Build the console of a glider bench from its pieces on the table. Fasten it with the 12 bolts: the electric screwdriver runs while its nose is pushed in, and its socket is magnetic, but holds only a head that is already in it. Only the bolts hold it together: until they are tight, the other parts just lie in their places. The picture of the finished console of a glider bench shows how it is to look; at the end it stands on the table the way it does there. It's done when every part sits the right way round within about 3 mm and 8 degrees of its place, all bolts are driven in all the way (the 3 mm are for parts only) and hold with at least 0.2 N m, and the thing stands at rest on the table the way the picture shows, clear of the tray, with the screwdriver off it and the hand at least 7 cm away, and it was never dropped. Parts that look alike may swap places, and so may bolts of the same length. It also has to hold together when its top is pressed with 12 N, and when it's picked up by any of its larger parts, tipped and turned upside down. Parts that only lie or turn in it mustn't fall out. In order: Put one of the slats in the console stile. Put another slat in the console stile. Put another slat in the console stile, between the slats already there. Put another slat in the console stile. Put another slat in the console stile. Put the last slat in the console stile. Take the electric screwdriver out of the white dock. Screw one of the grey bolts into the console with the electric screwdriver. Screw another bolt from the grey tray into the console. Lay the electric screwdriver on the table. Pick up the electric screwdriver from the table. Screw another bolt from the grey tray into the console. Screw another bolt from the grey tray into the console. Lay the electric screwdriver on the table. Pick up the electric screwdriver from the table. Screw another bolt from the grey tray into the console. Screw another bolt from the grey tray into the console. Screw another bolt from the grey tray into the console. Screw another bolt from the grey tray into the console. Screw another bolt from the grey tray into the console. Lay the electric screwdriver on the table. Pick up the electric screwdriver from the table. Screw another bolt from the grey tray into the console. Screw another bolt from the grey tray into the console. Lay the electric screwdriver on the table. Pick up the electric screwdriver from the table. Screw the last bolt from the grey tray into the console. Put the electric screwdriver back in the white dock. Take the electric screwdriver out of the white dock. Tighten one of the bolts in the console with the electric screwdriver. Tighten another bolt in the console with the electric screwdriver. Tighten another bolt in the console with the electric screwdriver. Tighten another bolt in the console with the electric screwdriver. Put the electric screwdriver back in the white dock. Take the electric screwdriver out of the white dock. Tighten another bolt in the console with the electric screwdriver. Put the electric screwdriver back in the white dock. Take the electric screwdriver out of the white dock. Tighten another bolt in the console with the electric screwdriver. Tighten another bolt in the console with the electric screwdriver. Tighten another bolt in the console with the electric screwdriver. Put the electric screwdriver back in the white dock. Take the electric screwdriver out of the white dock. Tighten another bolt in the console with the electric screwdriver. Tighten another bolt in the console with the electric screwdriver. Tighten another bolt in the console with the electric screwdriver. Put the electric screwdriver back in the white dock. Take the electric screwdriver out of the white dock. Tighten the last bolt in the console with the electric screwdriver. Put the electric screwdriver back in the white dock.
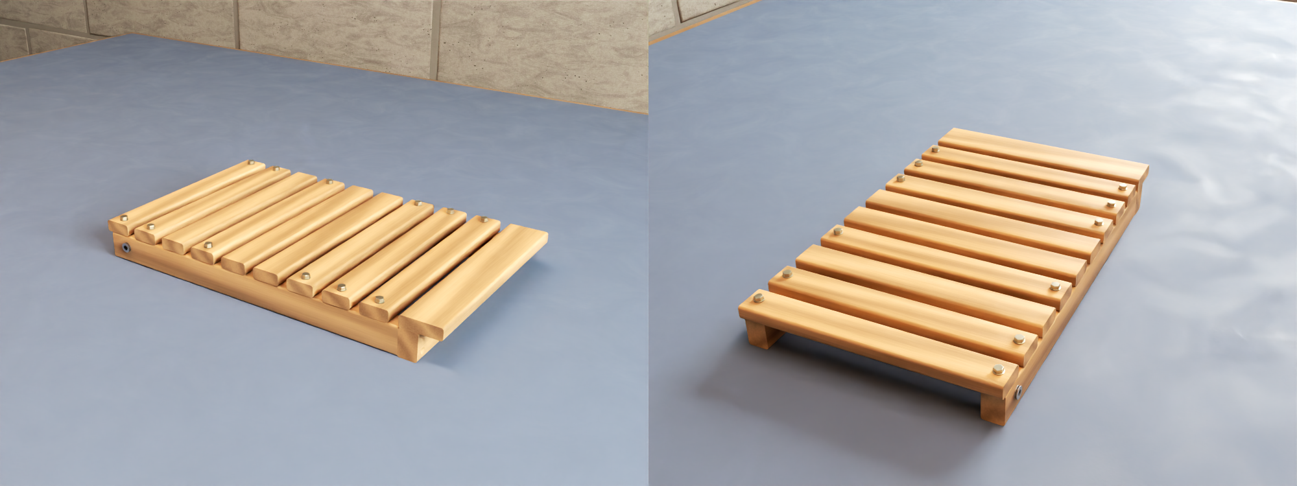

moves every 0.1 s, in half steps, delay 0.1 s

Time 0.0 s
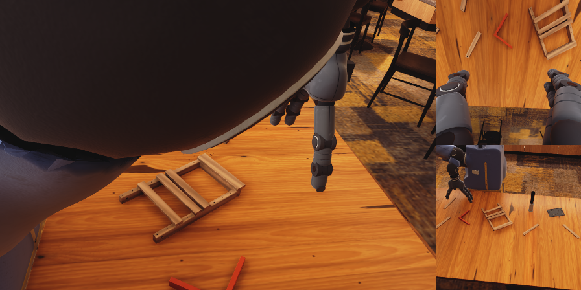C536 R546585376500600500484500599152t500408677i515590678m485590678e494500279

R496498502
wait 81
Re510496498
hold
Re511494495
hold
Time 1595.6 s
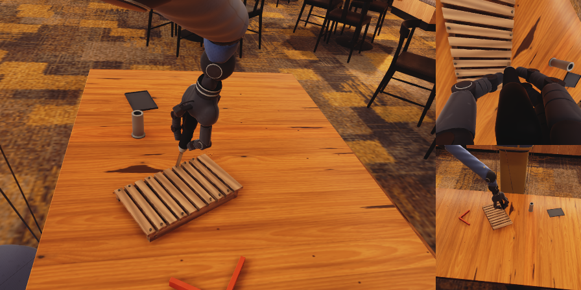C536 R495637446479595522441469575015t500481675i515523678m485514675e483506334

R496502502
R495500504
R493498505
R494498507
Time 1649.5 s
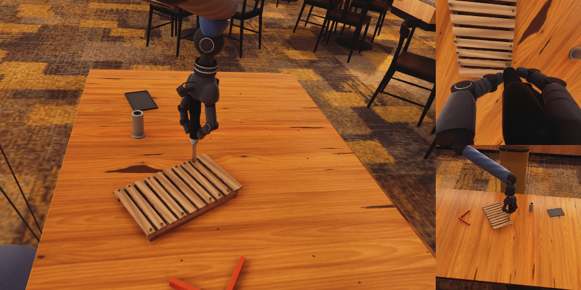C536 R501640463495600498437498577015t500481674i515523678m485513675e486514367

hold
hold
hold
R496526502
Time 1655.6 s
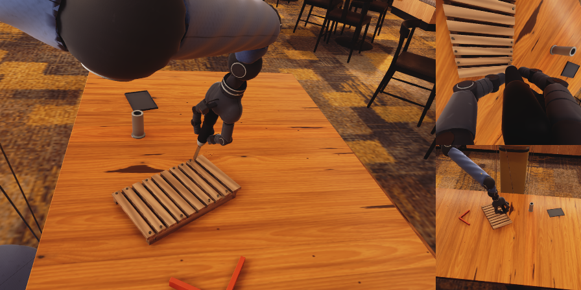C536 R509636452477594526441465573010t500485673i515528679m485508673e479524338

hold
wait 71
R492488506498500501500
R483474516
R471456528
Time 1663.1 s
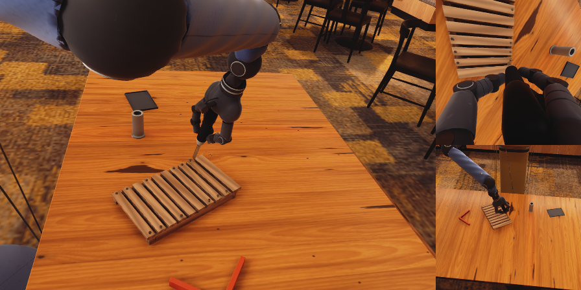C536 R507634454476594526441465573010t500485673i515528679m485508673e480524339

R455438537
R442432548497500499500
R436438558495498498500e518458538
R429454563492498497500e523446553
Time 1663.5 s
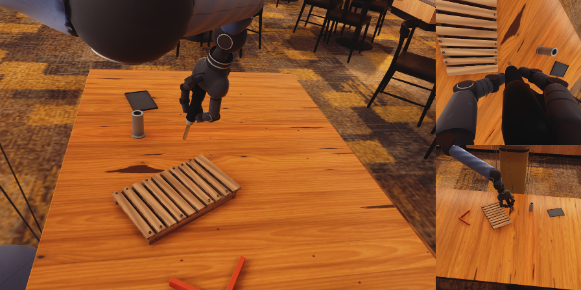C536 R496622464478594524440467573010t500485673i515528679m485508673e482518343

R427468568491500495500
R421480570491500493500e518462579
R421486569488498492500t500516493i500475492m500498500e518450592
R423486570487498490500
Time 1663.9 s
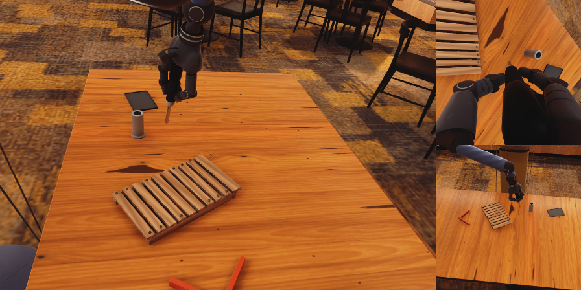C536 R482618476482597518439475575010t500485673i515528679m485508673e485511354

R421490570487500490500e506480606
R419492571488500492500e504456618
R422490572488500492500e499452624
R425494569488500492500m500497499e489460622
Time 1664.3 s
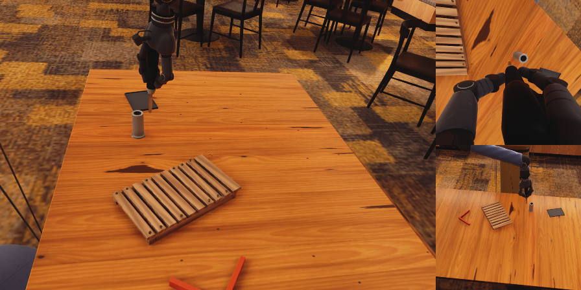C536 R463616493490599507437488577010t500485674i515528679m485507674e487500386

R432500559490500491500e484456616
R452510540493498494500
R477522516
R494516502500500500500
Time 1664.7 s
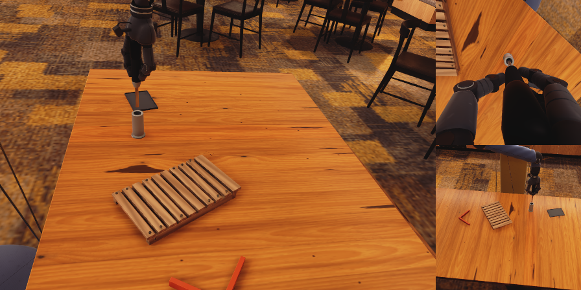C536 R453619502494600502436495577010t500485674i515528679m485507674e484496403

R499508498
hold
hold
hold
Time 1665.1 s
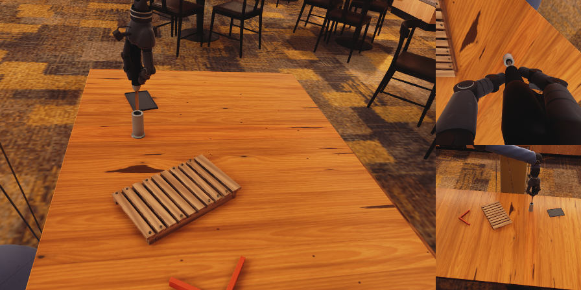C536 R453621502494600502437495577010t500485674i515528679m485507674e484497404

hold
hold
hold
hold
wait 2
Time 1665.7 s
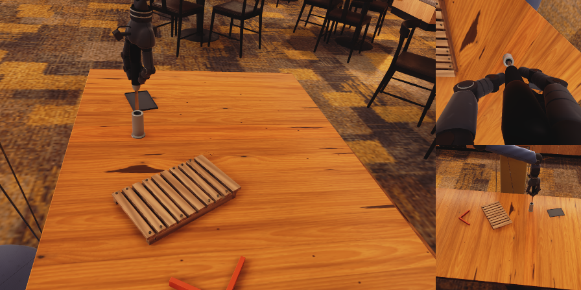C536 R453621502494600502437495577010t500485674i515528679m485507674e484497404

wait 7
Rm500497498
R499508503e499502507
R499524503497502499500
R499538503
R496548502498500501500
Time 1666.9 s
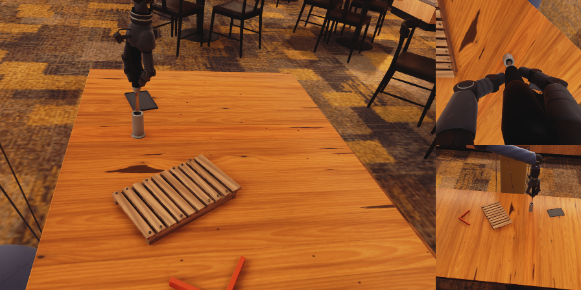C536 R453625502495600501437496578010t500485674i515528679m485507673e483500406

R496556502
R496558502
R498550501
R497538499
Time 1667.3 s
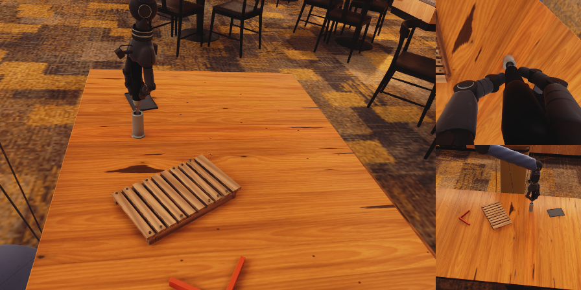C536 R453636503494600500437496578010t500485674i515528679m485507673e482507407

R498522501e497514503
R496516502t500514494i500479494m500498499
R498508501t500506498i500491498m500499500
Rt500499500i500501500m500501500
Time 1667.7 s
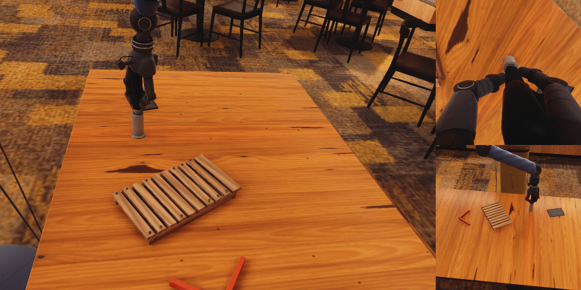C536 R453644502494600500437496578010t500485674i515528680m485507673e481511408

Rt500498500i500502500m500502500
Rt500497500i500503500m500503500
Rt500496500i500503499m500504500
Rt500491501i500505499m500514502
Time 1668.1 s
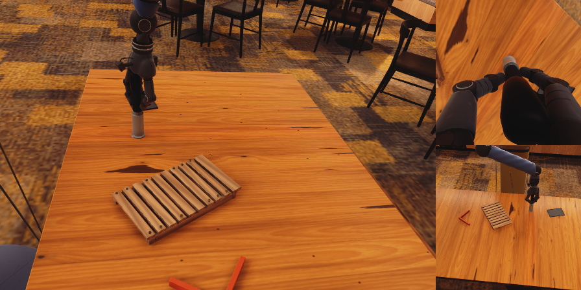C536 R453644502494600501437496578016t500482674i515532680m485509674e481511408

Rt500490502i500501499m500519504
Ri500497499m500515503
Rt500495501i500494499m500508502
Rt500495500i500497499m500505501
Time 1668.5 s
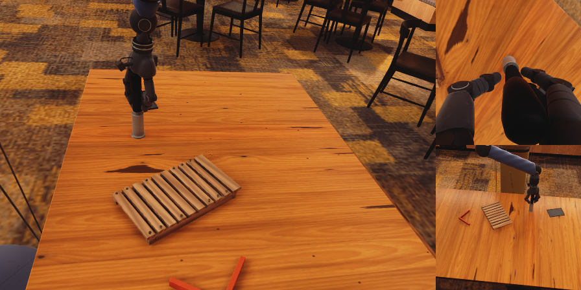C536 R453644502494600501437496578034t500473676i515532679m485526677e481511408

Rt500488500i500508500m500512501
Rt500482500i500517499m500518500
Rm500515500
Ri500508500
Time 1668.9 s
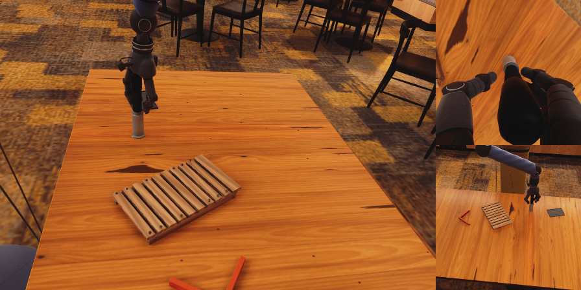C536 R453644502494600501437496578053t500462676i515538678m485536678e481511408

hold
hold
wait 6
R494496502499500498500
R490486502500500496500
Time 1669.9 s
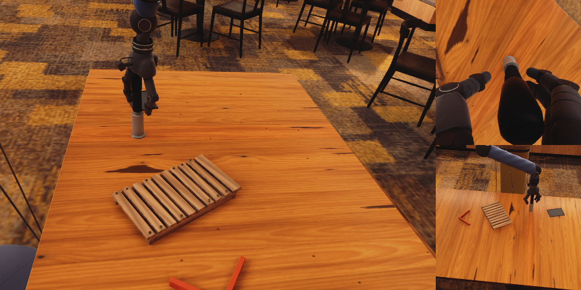C536 R453644502494600500437496578070t500453676i515546678m485545678e481511408

R486478502499500494500
R484476503499500492500
R486482502
R492490501498500496500
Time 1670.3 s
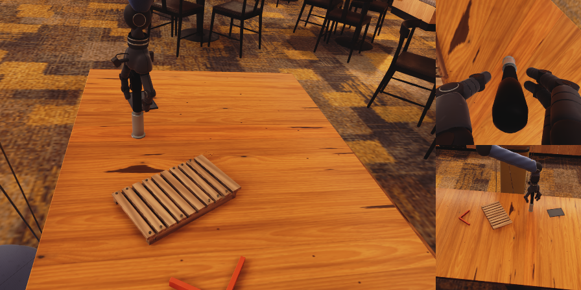C536 R451640502498600500437499578070t500453676i515546678m485545678e481509409

R498496501499500498500
hold
hold
hold
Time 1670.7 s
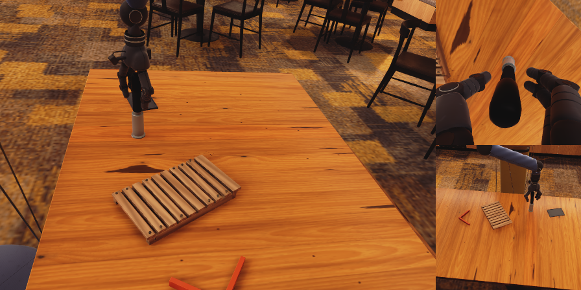C536 R450639502500600500437500578070t500453676i515546678m485545678e481508410

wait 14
Rt500503500i500497500m500497500
R500508500503500501500t500511500i500489500m500490500
R504518498t500505500i500496500m500496500
R504522498503500501500t500512498i500491498m500491499
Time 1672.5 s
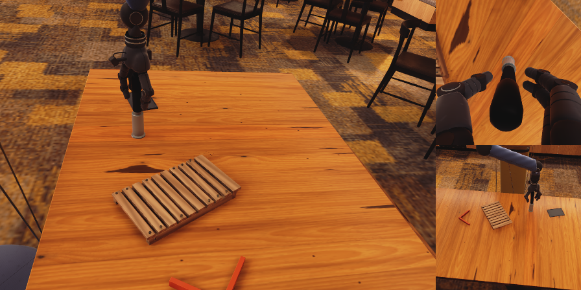C536 R451641502499600501437499578059t500459676i515540678m485540678e481509409

R502520499t500515497i500488498m500488498
R500516500t500519495i500485497m500484497
R498512501t500517496i500485497m500484497
R496512502t500514496i500486497m500487497e500506500
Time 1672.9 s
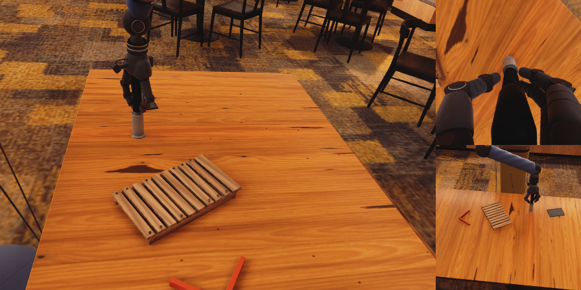C536 R452645502499600502437498578024t500478672i515526676m485524675e481512408

R496514502t500511498i500488498m500489498
R496514502t500507499i500491499m500494500
R496514502500500500500t500506499m500496500
Rt500512496i500487497m500492498
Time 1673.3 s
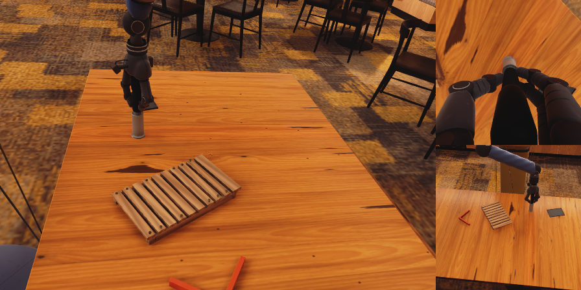C536 R452645502499600502437498578018t500481673i515524676m485519675e481512408

Rt500513496
Rt500514495i500485496m500490497
Rt500515495i500484496
Rm500490497
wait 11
R496512502
R496506502
R496498502
R496490502
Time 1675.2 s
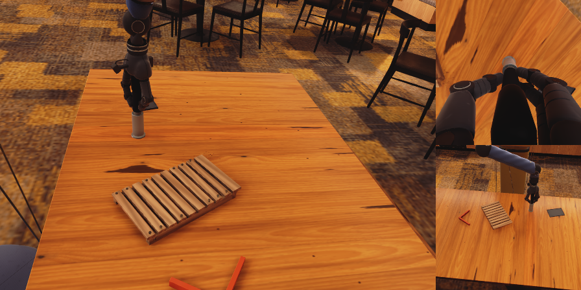C536 R452645502499600502437497578017t500481673i515523677m485517675e481512408

R496478502t500516494i500483495m500489496
R496464502t500517493i500482494m500488496
R496458500
R496460500
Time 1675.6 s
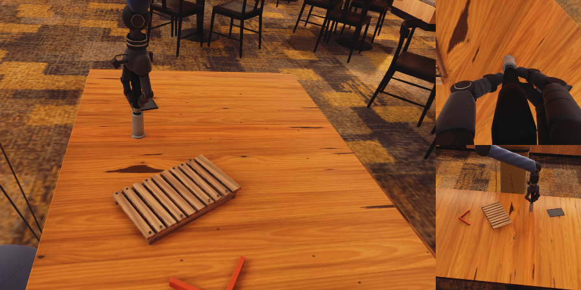C536 R451639502499600502437498578017t500481674i515523678m485517676e482508407

R499466503e504476498
R501474502
R498482501
hold
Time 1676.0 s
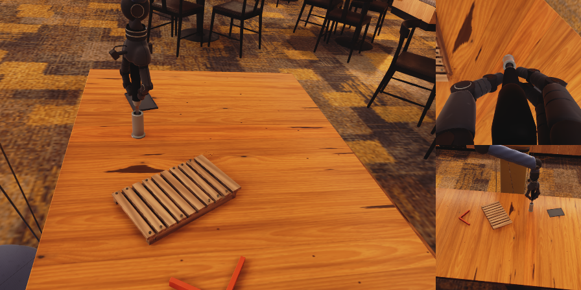C536 R451634502499600502437497578017t500481674i515523678m485517676e483505407

hold
hold
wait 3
R498484501
R498462501
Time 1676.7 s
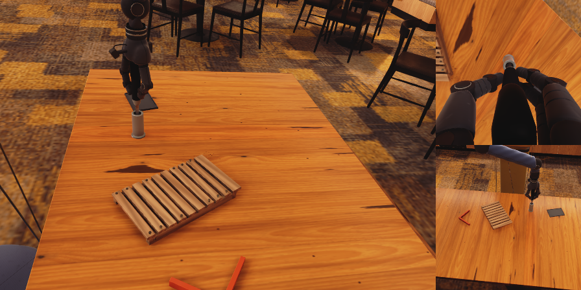C536 R451633502499600502437498578017t500481674i515523678m485517676e483504406

R498440501
R496422502e505450491
R514426487
R540446466
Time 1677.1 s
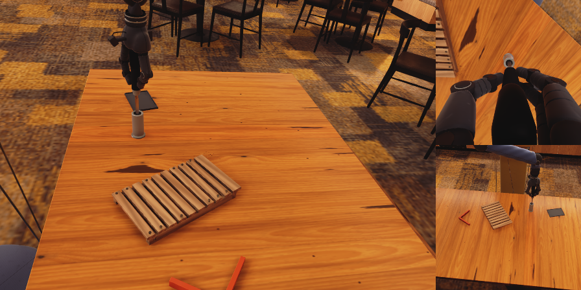C536 R451622502499600503437497578017t500481674i515523678m485517676e484497405

R561474448
R574494438e514488425
R578506432
R576506433
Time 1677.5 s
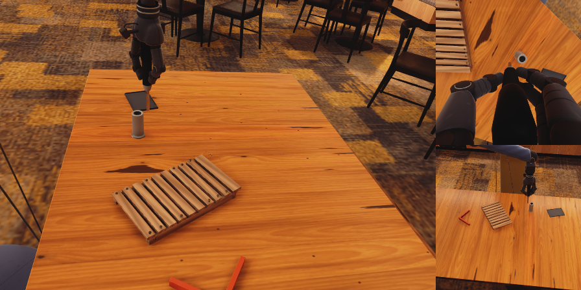C536 R464616491499600502437497578017t500481674i515523678m485517676e486490392

R577506435500500500500e506494428
R573512436501500502500
R575516436503500503500
R572526435507500506500
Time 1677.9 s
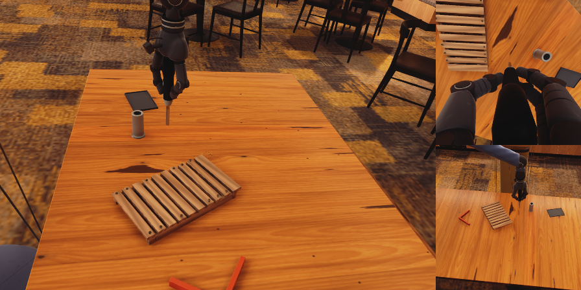C536 R481618477498600503437496577017t500481674i515523678m485517676e488490375

R572532435513500510500e496526408
R568540434516500513500
R563542438516500513500
R557540445516500513500i500482494
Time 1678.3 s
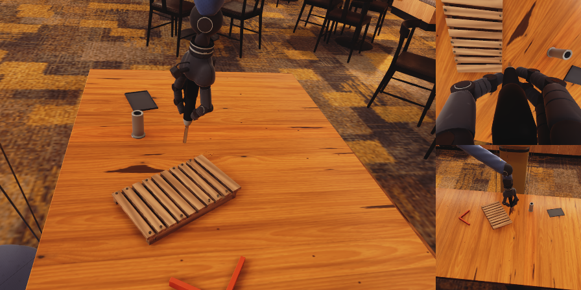C536 R499627460489599513438483576016t500481674i515523678m485517676e486498351

R544532460513500510500
R528522475509500505500
R512512488t500518493e496510491
R503502497500502500500
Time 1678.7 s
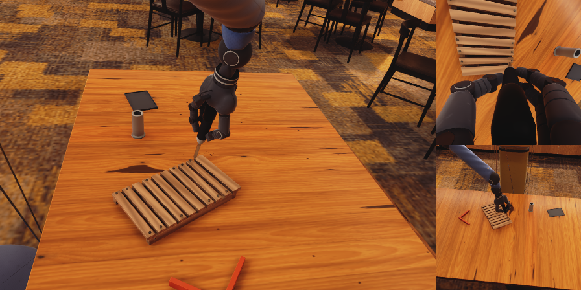C536 R508635452482596521439472574016t500481674i515523678m485516676e485503344

hold
hold
hold
hold
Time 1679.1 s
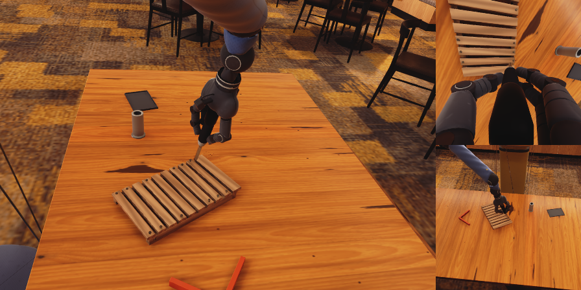C536 R508635452482596521439472575016t500481675i515523678m485516676e484503344

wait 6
Rt500518492
hold
hold
hold
hold
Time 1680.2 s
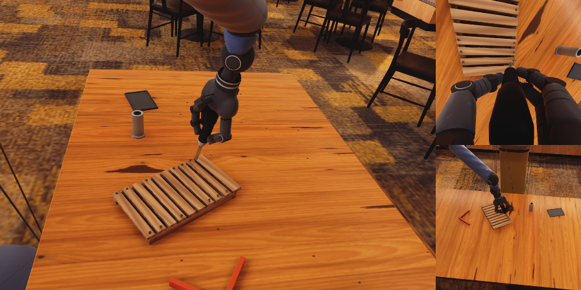C536 R508635452482596521439472575016t500481675i515523678m485517676e485503344

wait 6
Rm500490496
hold
hold
hold
hold
hold
R494496502
R490500507499500503500
R486502508497500503500
R485502511494500502500
R488500507496500502500
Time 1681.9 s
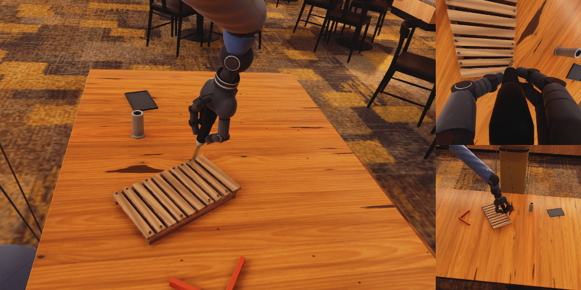C536 R506636453481596520440472575016t500481675i515523678m485517676e485503346

hold
R496496502
hold
hold
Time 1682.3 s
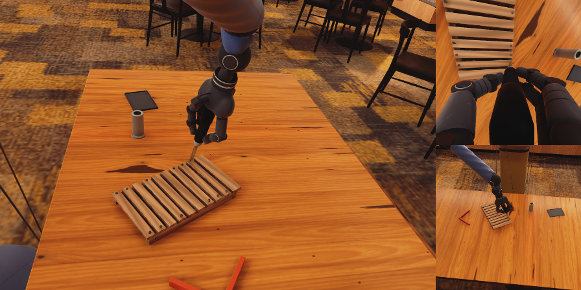C536 R505636454480596519440473575016t500481675i515523678m485517676e485504347

hold
hold
R496498502
R496500502
R496502502
